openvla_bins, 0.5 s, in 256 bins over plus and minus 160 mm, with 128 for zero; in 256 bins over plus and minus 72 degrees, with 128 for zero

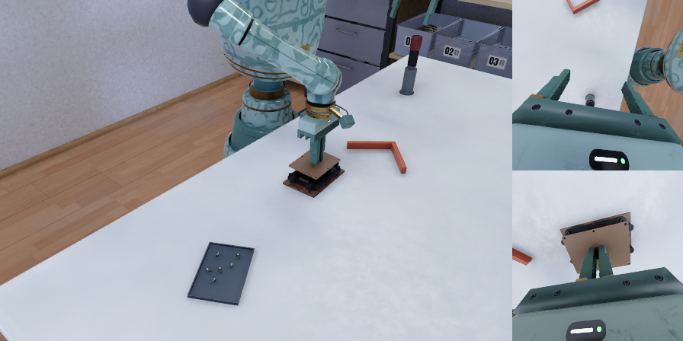R 148 -31 1175, 1 84 55, -63 43 -65, 7. L 449 -449 1407, -28 93 24, -75 -37 55, 95. Base. Camera 1446, 0 -83 -55

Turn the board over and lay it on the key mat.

129 137 134 124 130 124 0 128 128 128 128 128 128 220 128 128 128
